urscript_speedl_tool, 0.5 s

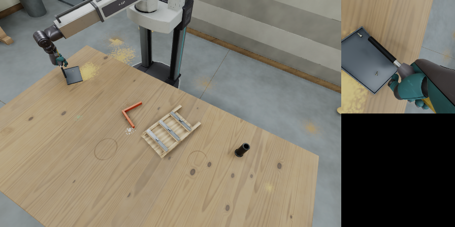R -627 892 947, 48 70 53, -69 67 -26, 0, tips 36 64 103, 19 31 73, 5 29 74, -8 26 68, -20 28 67. Base. Camera 943, 6 84 54, 100 -7 0

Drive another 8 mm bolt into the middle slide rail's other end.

speedl(in_tool([0.006, 0.017, 0.020, 0.02, 0.04, -0.01]), a=5)
rq_move(255)
set_thumb([-0.003, 0.003, -0.003])
set_index([0.000, 0.000, 0.000])
set_middle([0.000, 0.000, 0.000])
set_ring([-0.002, -0.002, -0.002])
set_little([0.000, 0.000, 0.000])
set_base([0.000, 0.000, 0.000])
